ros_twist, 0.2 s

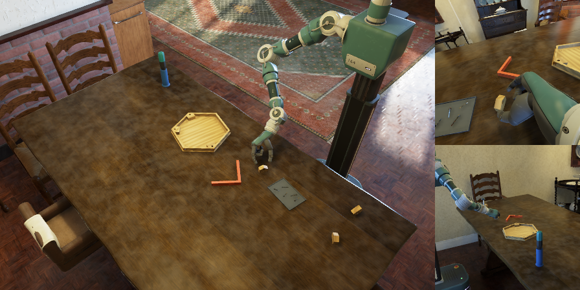R 519 -117 807, 39 59 -71, 83 -56 0, 33, tips 15 14 124, 15 80 125, 6 43 74, -10 41 66, -21 39 60. Base. Camera 1363 521 2011, -46 -51 -72, -73 68 -2

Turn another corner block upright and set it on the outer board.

twist: {linear: {x: 0.025, y: 0.029, z: -0.063}, angular: {x: 0.00, y: -0.03, z: 0.00}}
gripper: {position: 0.033}
thumb: {thumb_x: 0.000, thumb_y: 0.000, thumb_z: 0.000}
index: {index_x: 0.000, index_y: 0.000, index_z: 0.000}
middle: {middle_x: 0.000, middle_y: 0.000, middle_z: 0.000}
ring: {ring_x: 0.000, ring_y: 0.000, ring_z: 0.000}
little: {little_x: 0.000, little_y: 0.000, little_z: 0.000}
cmd_vel: {linear: {x: 0.000, y: 0.000}, angular: {z: 0.00}}
